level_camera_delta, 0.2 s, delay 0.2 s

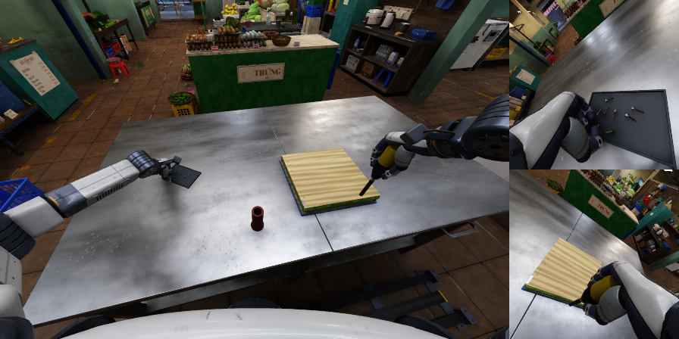R 333 328 301, 0 100 0, 0 0 100, 27, tips 16 24 124, 24 66 125, 6 66 125, -10 43 56, -22 42 51. L -383 596 492, 0 100 1, 28 1 -96, 3, tips 17 -34 107, 18 -60 108, 7 -43 74, -10 -40 66, -21 -39 60. Base. Head 0 48. Camera 596, 0 74 67, 100 0 0

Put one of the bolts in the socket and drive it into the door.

R499499500500500500485t503528491i497484494m500488496r500500500l501499501 L498503504500500500499t500498500i500502500m500500500l500500500 B500500500
